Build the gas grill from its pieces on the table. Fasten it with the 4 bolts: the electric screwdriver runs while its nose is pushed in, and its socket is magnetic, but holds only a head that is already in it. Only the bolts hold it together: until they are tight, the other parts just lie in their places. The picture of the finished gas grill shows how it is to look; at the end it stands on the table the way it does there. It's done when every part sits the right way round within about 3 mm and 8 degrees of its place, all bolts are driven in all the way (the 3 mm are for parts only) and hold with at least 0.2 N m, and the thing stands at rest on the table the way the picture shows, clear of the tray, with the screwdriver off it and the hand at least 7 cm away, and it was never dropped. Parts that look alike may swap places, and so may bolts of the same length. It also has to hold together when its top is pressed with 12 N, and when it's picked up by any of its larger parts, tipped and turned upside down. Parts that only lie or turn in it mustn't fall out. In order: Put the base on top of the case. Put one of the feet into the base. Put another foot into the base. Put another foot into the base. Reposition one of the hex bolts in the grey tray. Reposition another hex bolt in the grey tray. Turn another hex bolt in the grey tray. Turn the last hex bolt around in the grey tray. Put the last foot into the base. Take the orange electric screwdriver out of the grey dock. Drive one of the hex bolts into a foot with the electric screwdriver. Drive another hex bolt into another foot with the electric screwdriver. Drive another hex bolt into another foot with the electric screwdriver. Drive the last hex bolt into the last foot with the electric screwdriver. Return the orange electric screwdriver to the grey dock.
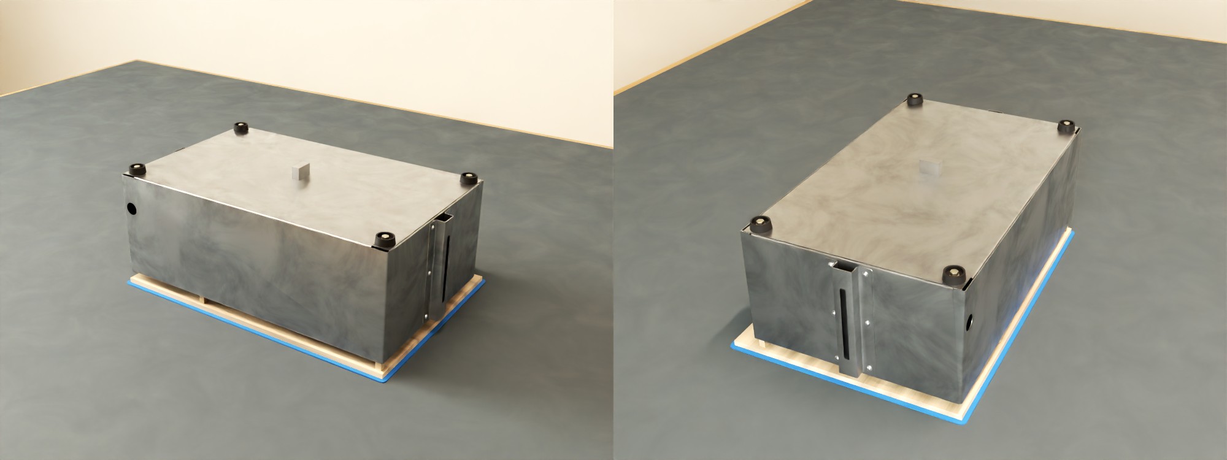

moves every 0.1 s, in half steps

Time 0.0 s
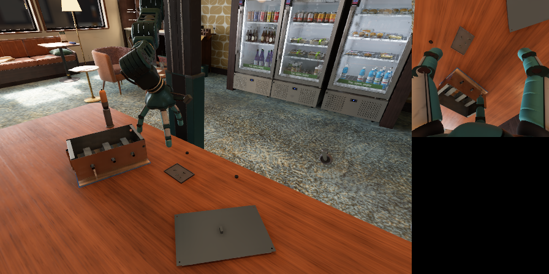C530 R466588418500600500438500422147t500416653i573542653m427542653e448519469

hold
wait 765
R503500500 B498500505
R514500502500498500500e509478495 B494500514
R529498508500494500500e517488499 B490500524
R540496512498492501500 B486500533
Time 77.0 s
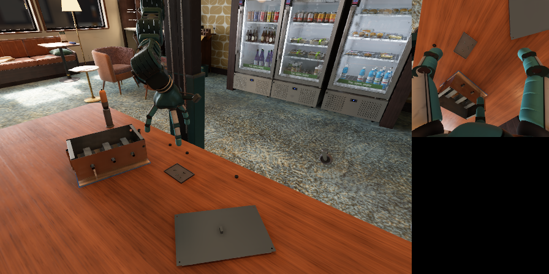C530 R476588421500600500443501418147t500416653i573542653m427542653e455517470

R546498512498492501500 B483499542
R542498515500492500500 B479499550
R535498515500492500500e523506507 B476499557
R530498515498492501500 B474498563
R528498516498494501500 B472498569
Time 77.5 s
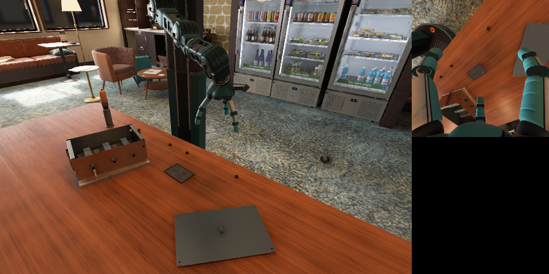C530 R521588444500600500468500405147t500416653i573542653m427542653e487519486

R525500516500494500500 B469498572
R518500513e511502507 B468498575
R514498514500496500500 B467498578
R510498513 B467497579
R505498506499498498500 B467497580
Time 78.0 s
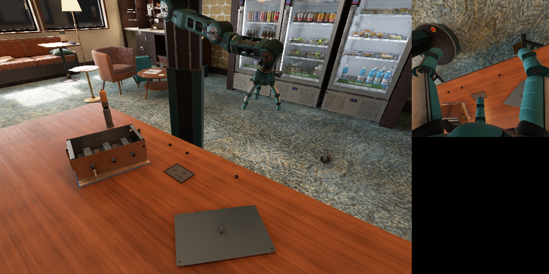C530 R567588490499600499500499400147t500416653i573542653m427542653e520520518

Re500502503 B467497577
R495500497500502500500 B468498573
R491498489 B470498569
R489500486500502500500e495502491 B473498565
R491498482502504499500 B475498560
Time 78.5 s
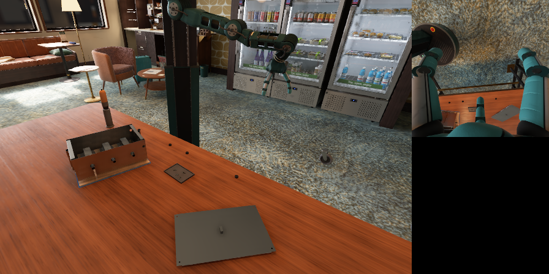C530 R591588539500600499528499404147t500416653i573542653m427542653e539519554

R487500477 B478498553
R486500470500506500500 B481499545
R487502467500508500500 B484499536
R486500463501508502500 B488499528
R484500464501506502500e506424472 B492499519
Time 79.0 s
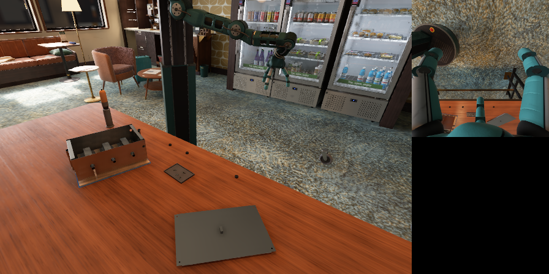C530 R597588563500600499537500407147t500416653i573542653m427542653e544519572

R488500459502508499500e497466474 B496499510
R489500460502508499500 B501499507
R492502473e488524489 B507500513
R500502500e497526505 B513500525
R511502527500494500500 B520500537
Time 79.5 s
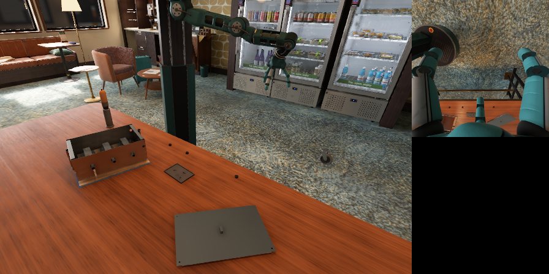C530 R598588561500600500537500407147t500416653i573542653m427542653e545518570

R516502543498490501500e514484524 B526501548
R512502547498490501500e524430524 B530501559
R509498547500490500500 B534502566
R505496539500492500500 B538502572
R502500534500492500500 B542503577
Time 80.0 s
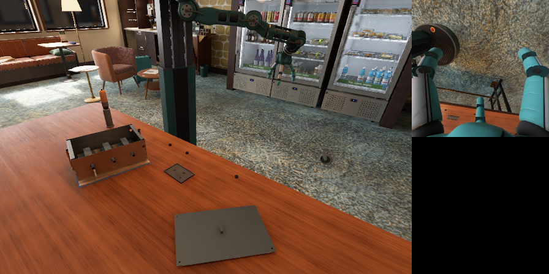C530 R616588588500600499563499423147t500416653i573542653m427542653e565510581

R500502523500494500500 B543503580
R502500519 B543504581
R502500512500498500500 B543504580
R499500506 B542504576
R501500492500502500500 B539503570
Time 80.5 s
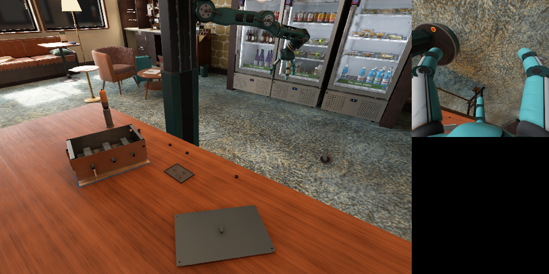C530 R629588619500600499585499448147t500416653i573542653m427542653e583510595

R503500482500504500500 B535503563
R507498477500506500500 B532503556
R510500471500506500500 B527502546
R514500466500508500500 B520502534
R519500462502510499500 B514501524
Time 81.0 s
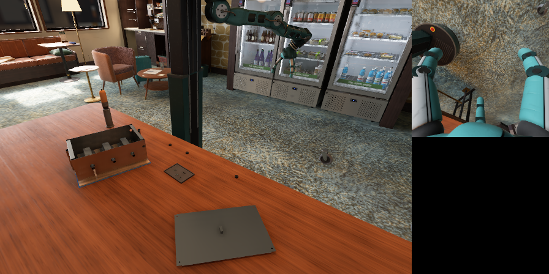C530 R637588631500600500592500460147t500416653i573542653m427542653e595509601

R518498458502510499500 B508501513
R518500455500510500500e504540469 B503501502
R519500457500510500500 B503501493
R515502458500510500500e500542472 B507501485
R516502459498508501500e500538474 B512501476
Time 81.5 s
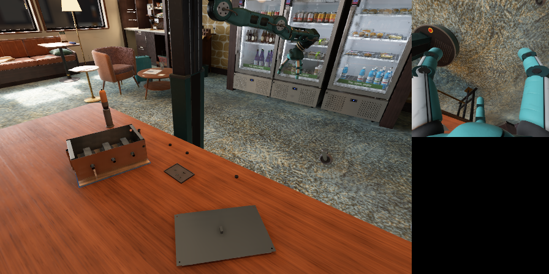C530 R645588619500600500588500452147t500416653i573542653m427542653e599517591

R516502459500508503500 B516501467
R516502456501508502500 B520500458
R512500457500508500500 B523500450
R506500459500506500500 B526499444
R503500465500506500500 B530499436
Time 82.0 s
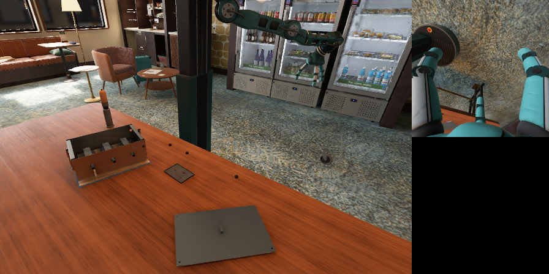C530 R661589579499600500575500434147t500416653i573542653m427542653e610519564

R503500465500506500500 B533498430
R502502468500506500500e501496482 B535498425
R501502469500506500500 B537497421
R497500477500504500500 B539497418
R495498481500504500500 B540497416
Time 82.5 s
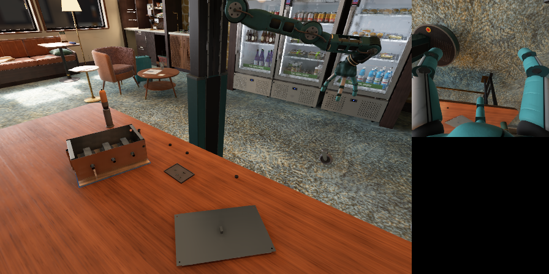C530 R670589517499600500550501413147t500416653i573542653m427542653e617519519

R494498487 B541496415
R495498491 B542496414
R498500494 B542496416
R500500500 B541496418
R501498504 B540496420
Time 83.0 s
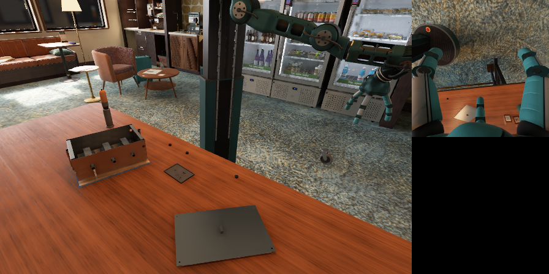C530 R660589451499600500519501402147t500416653i573542653m427542653e610519471

R502498509500498500500 B539496424
R506498513 B537497429
R510498515500496500500 B535497434
R512500516 B532497438
R512500516500496500500e507504509 B529497443
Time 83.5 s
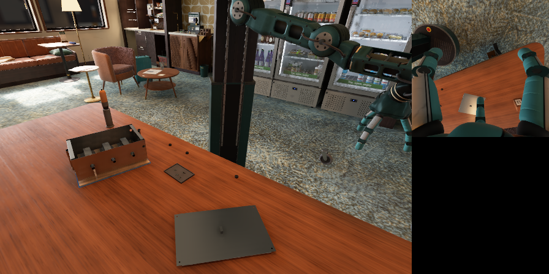C530 R638589404499600501494501400147t500416653i573542653m427542653e595518435

R515498519500494500500 B526498451
R520498522500494500500 B523498458
R526498523499494498500 B519498464
R525498521499494498500 B515498471
R526498523500494500500 B511499479
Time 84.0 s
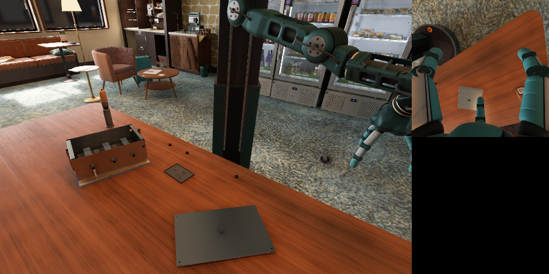C530 R624589382500600501483501401147t500416653i573542653m427542653e585519418

R527498524500494500500 B507499487
R527498524498494501500
R525498521498494501500
R519500518
R510500510499498498500
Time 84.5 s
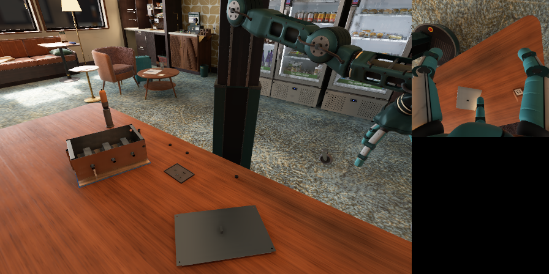C530 R629588384499600500487500401147t500416653i573542653m427542653e587519418

R502500503e501504502
R500500500e502492499
Re502494499
R501500502500498500500e502502499
R502498503
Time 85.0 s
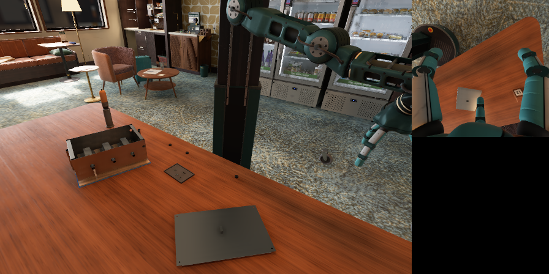C530 R629589384500600500487500401147t500416653i573542653m427542653e587519419

hold
B500500500
R499500498
hold
hold
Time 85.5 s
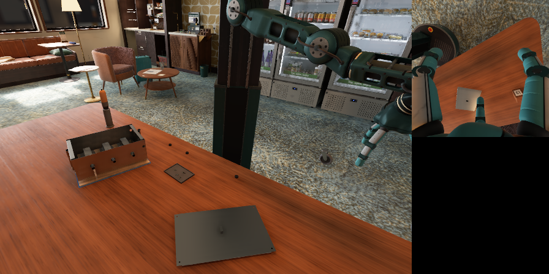C530 R629588385500600500488500401147t500416653i573542653m427542653e587520419

hold
R500502500
R500512500e500514500
R500528500e498534501
R500542500e500546500
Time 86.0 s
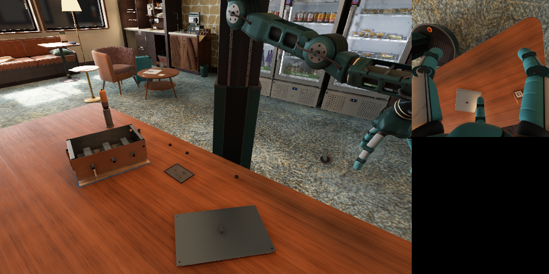C530 R629593385500600500488500401147t500416653i573542653m427542653e587523419

R500546500e500548500
R500546500e500548500
R500538500e500540500
R500524500e500524500
hold
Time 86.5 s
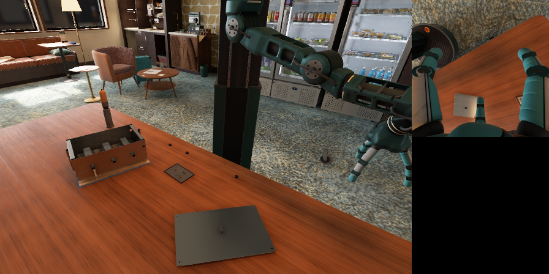C530 R629603385500600500488500401147t500416653i573542653m427542653e587534419

hold
hold
hold
hold
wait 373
R498500497
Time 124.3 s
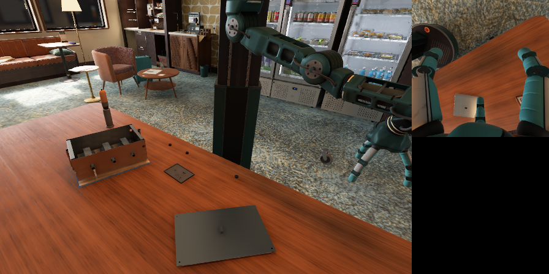C530 R629603385500600500488500401147t500416653i573542653m427542653e587534419

R496504488498496497500
R493508478492494493500e490516497
R486514470489490493500
R480516459487488490500
R476518450483484488500
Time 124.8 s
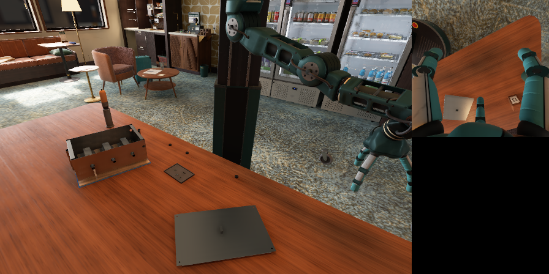C530 R626605378506600493494493400147t500416653i573542653m427542653e584536417

R472522446480480488500
R466522441478476489500
R457522437476472489500
R451522435474470490500
R442522434471466492500
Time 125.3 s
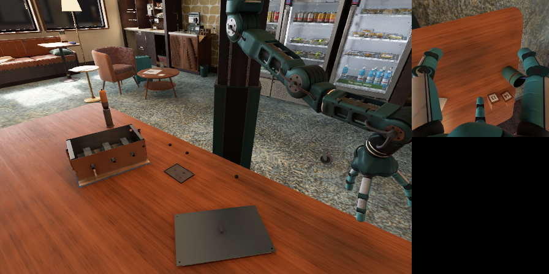C530 R616611360521595476516472405147t500416653i573542653m427542653e575544415

R433520438471462495500
R426522446473460498500
R420522454474458503500
R410522461475454507500
R405522471477452510500
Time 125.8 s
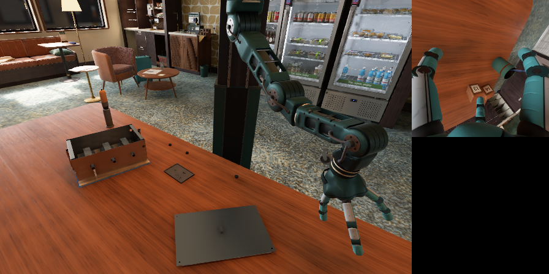C530 R595617345535587464550450429147t500416653i573542653m427542653e562556416

R398522481481452515500
R393522493487452518500
R390522503489454522500
R388522513493456526500
R387522521498456527500
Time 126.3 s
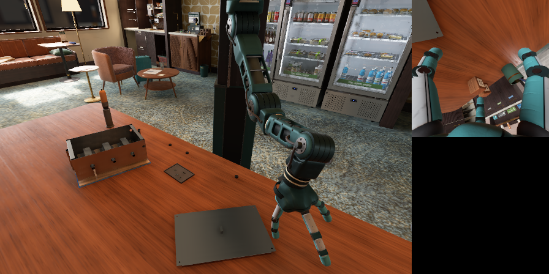C530 R565623344535589470583456466147t500416653i573542653m427542653e548568420

R387520528502458529500
R389518534505462529500
R396514539508466527500
R401510540511470527500
R408508542513474526500
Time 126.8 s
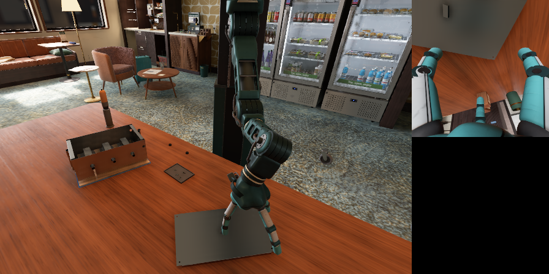C530 R535628354519597485598480497147t500416653i573542653m427542653e539575427

R418504542511478524500
R429502539512482521500
R441500534511484517500
R453500527510488513500
R465500520507492509500
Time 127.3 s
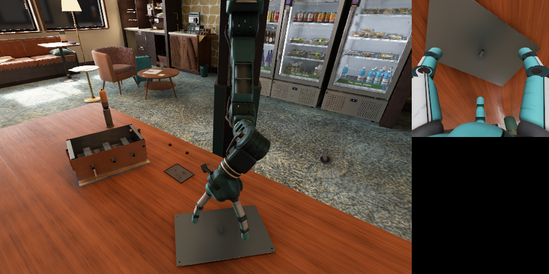C530 R516628364504600498599497513147t500416653i573542653m427542653e534580433

R477498513505494506500
R491500507504498505500
hold
hold
hold
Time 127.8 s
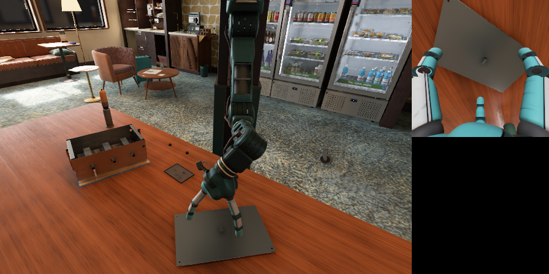C530 R513628366500600500599500515147t500416653i573542653m427542653e534581433

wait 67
Rt500501500i499500500m501500500
Rt500502501i498499501m502499501
R500502500t500509503i488493504m512493504
R503504500t500520505i474485506m526485506
R503506500t500531504i459477503m541477503
R503508500t500530501i461478499m539478499
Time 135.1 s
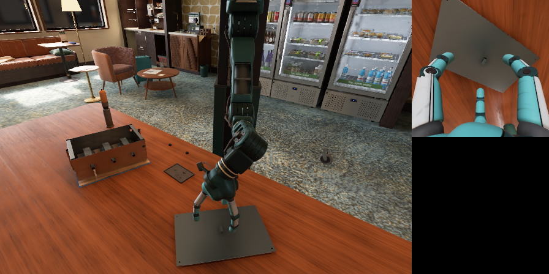C530 R513629366500600500599500515088t500441658i542524658m458524658e534581433

R504510502t500527497i465480492m535480492
R506508501t500487496i509505495m491505495
R504508499t500499496i515509497m485509497
R503508500t500497497
R504508502t500497498i500500499m500500499
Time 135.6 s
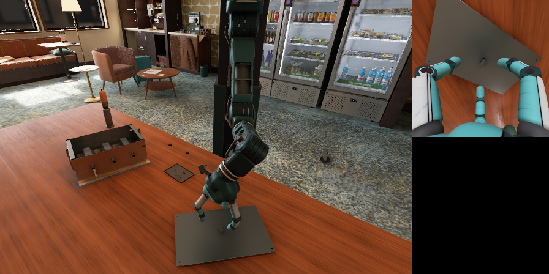C530 R514632366500600500599500515078t500450653i540523653m460523653e534581434

R504508502499498498500t500495499
R504508502t500501500
R504508502500500500500t500511500i493496500m507496500
R504510499t500512500i495497500m505497500
R504510499t500512500i491495500m509495500
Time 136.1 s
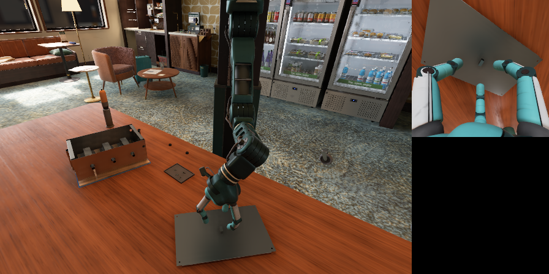C530 R515634366500600500599500516061t500455653i531518652m469518652e535582435

R503508500t500513500i490494500m510494500
R504518502t500513500i490494500m510494500
R508532501t500513500i490495500m510495500
R507534502t500513500i495497500m505497500
R504530502t500504499i498499499m502499499
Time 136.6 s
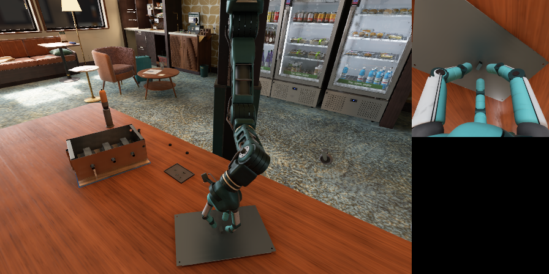C530 R517641366500600500599500516029t500475653i519511653m481511653e536582435

R501520502t500511495i485492493m515492493
Rt500519490i474485484m526485484
Rt500524488i470483480m530483480
Rt500516492i481489486m519489486
Rt500489508i512507507m488507507
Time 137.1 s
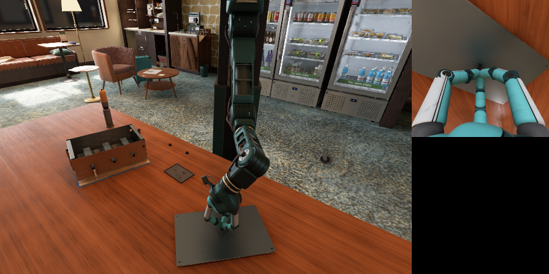C530 R517643367500600500599500516000t500492645i506503646m494503646e536582435

Rt500488508
hold
hold
hold
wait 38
R500504500
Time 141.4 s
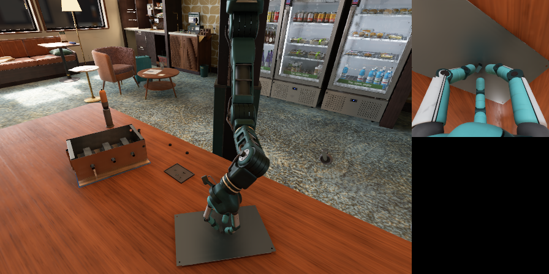C530 R517643367500600500599500516023t500480653i517510653m483510653e536582435

R501506502
R502510499500498500500
R502514499
R500514500
R498514501
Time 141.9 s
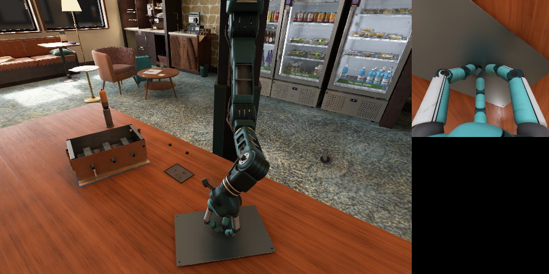C530 R517646367500600500599500517023t500480653i517510653m483510653e536582435

R500512500
R500508500
hold
Rt500499500
Rt500502500i498499500m502499500
Rt500505500i496498500m504498500
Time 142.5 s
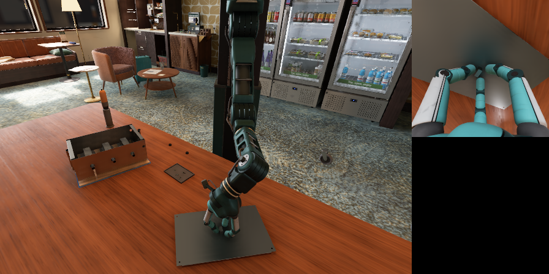C530 R517647367500600500599500517023t500480652i517510652m483510652e536582435

R501508502
Rt500505500i496498500m504498500
Rt500501500i496498500m504498500
Ri496498500m504498500
Rt500499500i496498500m504497500
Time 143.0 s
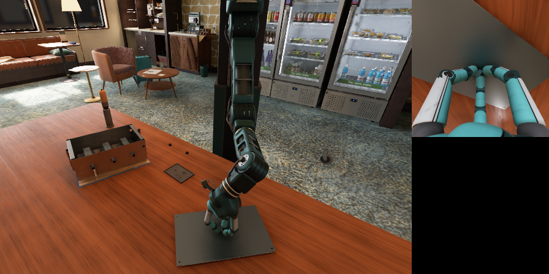C530 R517647366500600500599500517012t500485653i512507652m488507653e536582435

Ri501500500m504497500
R501508502t500506497i494496496m506496496
Rt500520490i479488485m521488485
Rt500531481i467481471m532481471
Rt500533478i466480468m535480466
Rt500533477i469482470m532481468
